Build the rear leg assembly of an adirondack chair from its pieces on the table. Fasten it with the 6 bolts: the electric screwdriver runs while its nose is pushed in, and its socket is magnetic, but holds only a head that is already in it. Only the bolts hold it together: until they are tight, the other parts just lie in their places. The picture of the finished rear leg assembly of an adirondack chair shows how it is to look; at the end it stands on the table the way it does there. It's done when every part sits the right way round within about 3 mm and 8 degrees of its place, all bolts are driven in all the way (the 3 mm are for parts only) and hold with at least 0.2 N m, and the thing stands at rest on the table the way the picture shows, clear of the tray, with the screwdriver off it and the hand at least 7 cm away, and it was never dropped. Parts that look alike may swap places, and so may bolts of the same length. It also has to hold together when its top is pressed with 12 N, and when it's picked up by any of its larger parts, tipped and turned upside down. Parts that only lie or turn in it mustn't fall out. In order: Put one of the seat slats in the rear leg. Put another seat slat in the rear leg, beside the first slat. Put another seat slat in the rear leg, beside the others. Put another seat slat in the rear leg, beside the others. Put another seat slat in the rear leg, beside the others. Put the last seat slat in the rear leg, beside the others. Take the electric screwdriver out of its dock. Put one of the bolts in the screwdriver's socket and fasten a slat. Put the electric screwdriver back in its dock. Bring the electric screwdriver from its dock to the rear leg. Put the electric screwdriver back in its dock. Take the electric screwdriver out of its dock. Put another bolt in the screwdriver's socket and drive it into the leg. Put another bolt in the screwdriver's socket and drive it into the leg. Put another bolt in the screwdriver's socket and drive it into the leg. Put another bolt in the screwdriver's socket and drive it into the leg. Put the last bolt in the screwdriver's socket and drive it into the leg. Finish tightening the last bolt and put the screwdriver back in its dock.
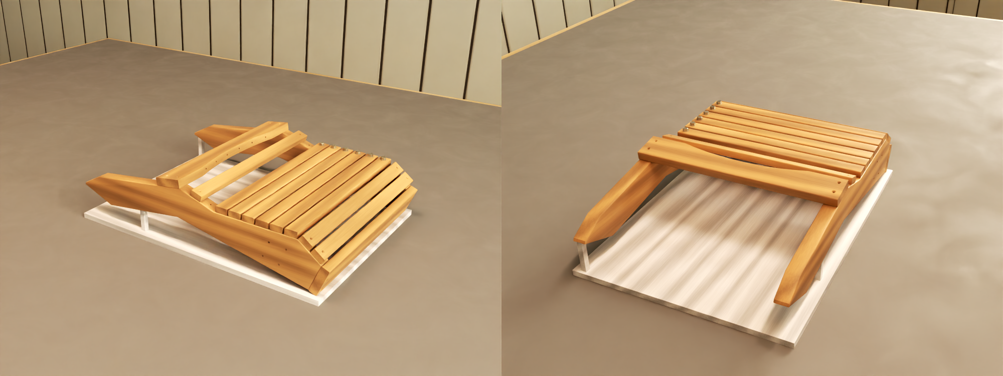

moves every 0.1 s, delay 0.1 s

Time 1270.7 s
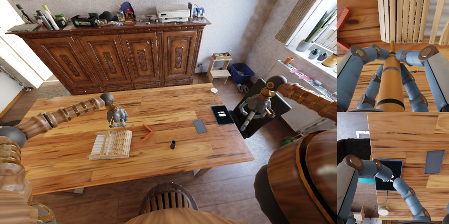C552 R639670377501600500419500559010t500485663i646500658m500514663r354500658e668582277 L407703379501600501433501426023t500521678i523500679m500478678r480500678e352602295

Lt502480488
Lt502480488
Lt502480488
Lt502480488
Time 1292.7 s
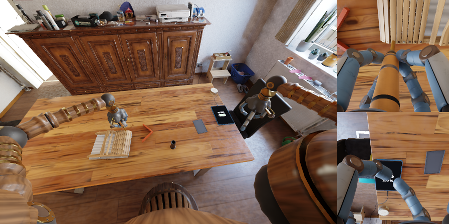C552 R639670377501600500419500559010t500485663i646500658m500514663r354500658e668582277 L407705379500600501433501426020t500521678i524489678m493481676r485509675e352602296

Lt502488493
Lt502488493
Lt502488493r503495498
Lt502488494i476515487
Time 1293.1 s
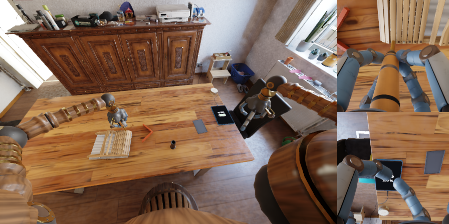C552 R639670377501600500419500559010t500485663i646500658m500514663r354500658e668582277 L407705379500600501433501426020t500521678i524489678m493481676r485509675e352602296

Lt502488494r503495499
Lt502488494
Lt502488494m503507497
Lt502488494
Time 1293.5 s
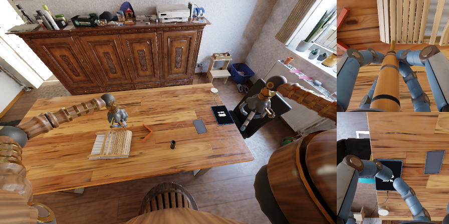C552 R639670377501600500419500559010t500485663i646500658m500514663r354500658e668582277 L407705379500600501433501426020t500521678i524489678m492481676r484509675e352602296

Lt502488493
Lt502488493
Lt502488493
Lt502488493r504495498
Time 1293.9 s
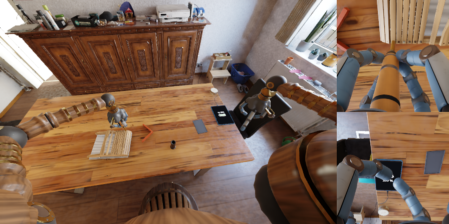C552 R639670377501600500419500559010t500485663i646500658m500514663r354500658e668582277 L407705379500600501433501426020t500521678i524489678m492481676r484509675e352602296

Lt502488493
Lt502488494
Lt502488494m502507497
Lt502488494
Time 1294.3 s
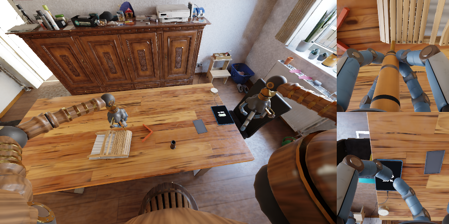C552 R639670377501600500419500559010t500485663i646500658m500514663r354500658e668582277 L407705379500600501433501426020t500521678i524489678m492481676r485509675e352602296

Lt502488494
Lt502488493
Lt502488493
Lt502488493
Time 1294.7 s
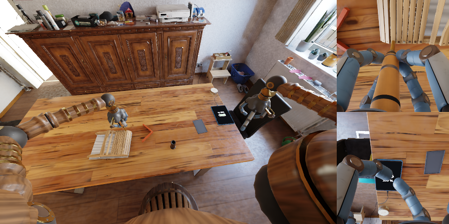C552 R639670377501600500419500559010t500485663i646500658m500514663r354500658e668582277 L407705379500600501433501426020t500521678i524489678m492481676r484509675e352602296

Lt502488493
Lt502488493
Lt502488493
Lt502488493
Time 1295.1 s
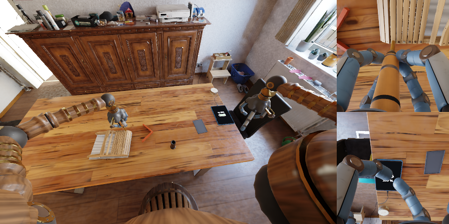C552 R639670377501600500419500559010t500485663i646500658m500514663r354500658e668582277 L407705379500600501433501426020t500521678i524489678m492481676r484509675e352602296

Lt502488493
Lt502488493m503506497
Lt502488493
Lt502488493
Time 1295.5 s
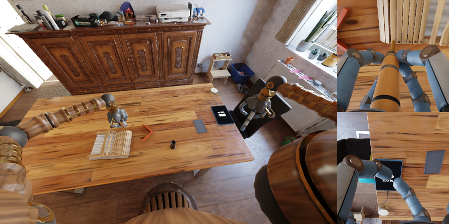C552 R639670377501600500419500559010t500485663i646500658m500514663r354500658e668582277 L407705379501600501433501426020t500521677i524489678m492481676r484509675e352602296

Lt502488493
Lt502488494
Lt502488494
Lt502488494
